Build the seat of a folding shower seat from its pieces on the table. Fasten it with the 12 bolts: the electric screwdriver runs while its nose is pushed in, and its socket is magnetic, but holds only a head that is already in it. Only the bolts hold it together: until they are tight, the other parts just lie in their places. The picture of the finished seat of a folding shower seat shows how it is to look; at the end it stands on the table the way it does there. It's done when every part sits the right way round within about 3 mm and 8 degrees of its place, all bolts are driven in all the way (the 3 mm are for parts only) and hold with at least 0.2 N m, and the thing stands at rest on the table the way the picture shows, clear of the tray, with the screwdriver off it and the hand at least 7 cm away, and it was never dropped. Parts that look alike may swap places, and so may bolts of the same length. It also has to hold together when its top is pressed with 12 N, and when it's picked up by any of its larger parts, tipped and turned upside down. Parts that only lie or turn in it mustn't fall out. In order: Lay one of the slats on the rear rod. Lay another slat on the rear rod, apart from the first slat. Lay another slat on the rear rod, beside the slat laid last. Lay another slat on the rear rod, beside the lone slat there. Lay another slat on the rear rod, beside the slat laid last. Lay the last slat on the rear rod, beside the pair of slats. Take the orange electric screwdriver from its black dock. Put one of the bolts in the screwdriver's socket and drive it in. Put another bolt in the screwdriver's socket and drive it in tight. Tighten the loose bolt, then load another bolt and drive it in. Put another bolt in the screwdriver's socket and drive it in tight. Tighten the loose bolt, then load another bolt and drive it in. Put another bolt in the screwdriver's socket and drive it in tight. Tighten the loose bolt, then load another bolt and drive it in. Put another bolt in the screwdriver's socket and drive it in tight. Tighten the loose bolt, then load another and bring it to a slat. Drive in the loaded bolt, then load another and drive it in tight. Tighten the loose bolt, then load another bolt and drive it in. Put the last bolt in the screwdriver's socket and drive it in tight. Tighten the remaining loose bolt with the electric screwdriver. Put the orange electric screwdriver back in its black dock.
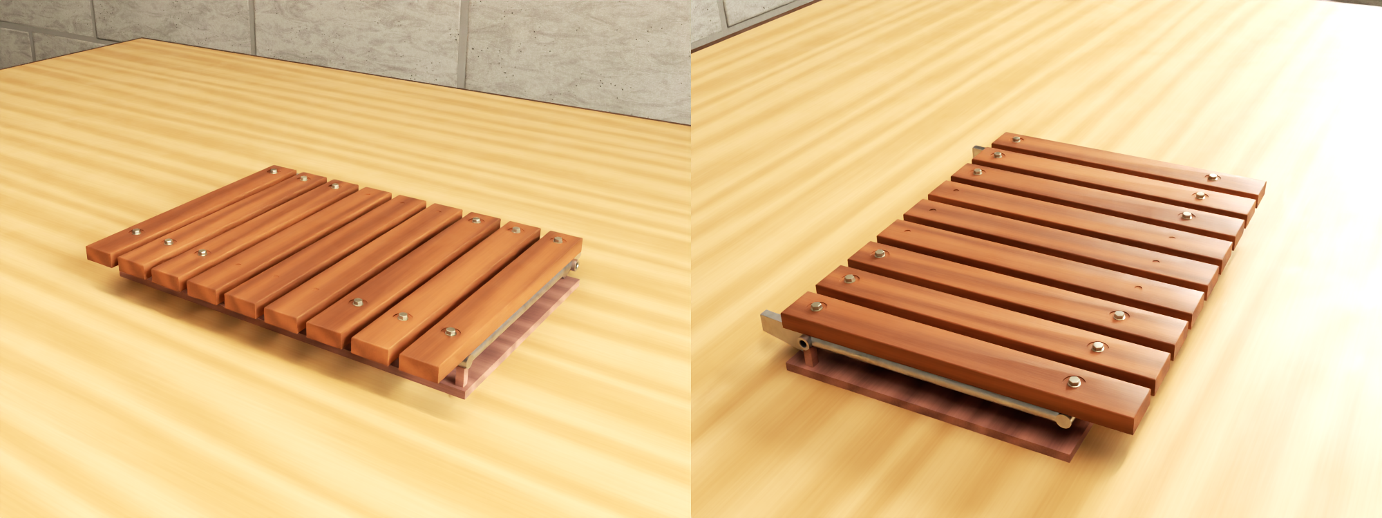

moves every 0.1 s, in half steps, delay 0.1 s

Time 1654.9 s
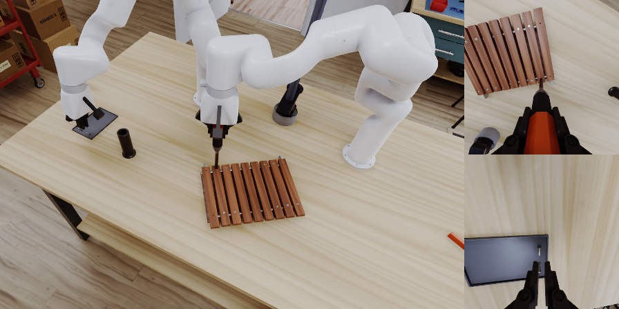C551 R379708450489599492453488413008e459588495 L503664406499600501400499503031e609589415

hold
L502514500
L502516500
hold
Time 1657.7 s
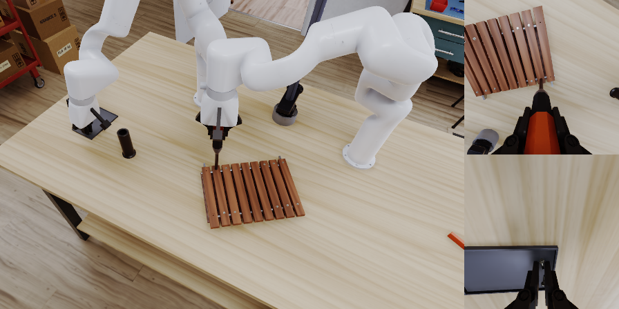C551 R381716450480598506455496411008e459590488 L503666406499600501400499503031e609589415

R502506502 L502516500
R502506502500500500500
hold
R502506502500500500491
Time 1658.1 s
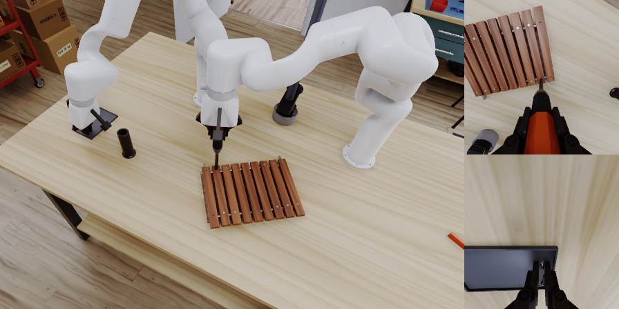C551 R381716450479598506456496410008e459590488 L503666406499600501400499503031e609589415

hold
hold
hold
L504514501
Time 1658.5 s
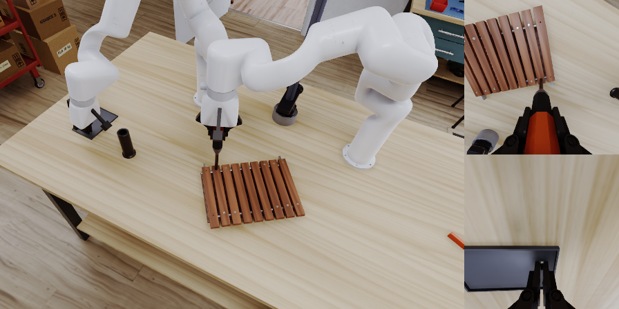C551 R381716450479598506456496410002e459590488 L503666406499600501400499503031e609589415

hold
hold
hold
hold
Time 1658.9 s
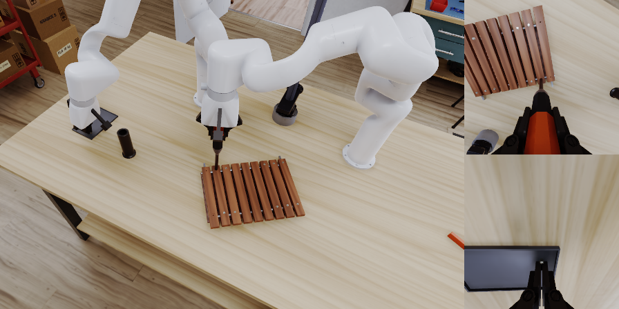C551 R381716450479598506456497410001e459590488 L503667406499600501400499503031e610589415

hold
hold
hold
hold
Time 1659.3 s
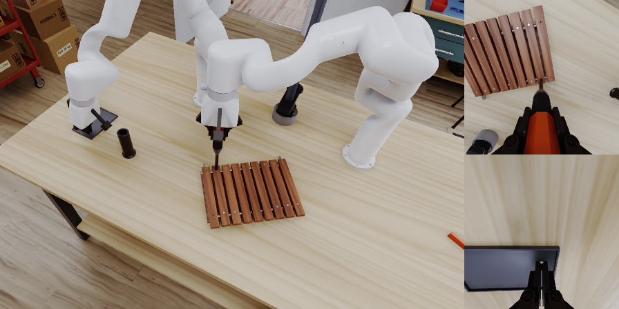C551 R381716450479598506456497410001e459590488 L503667406499600501400499503031e609589415

hold
hold
hold
hold
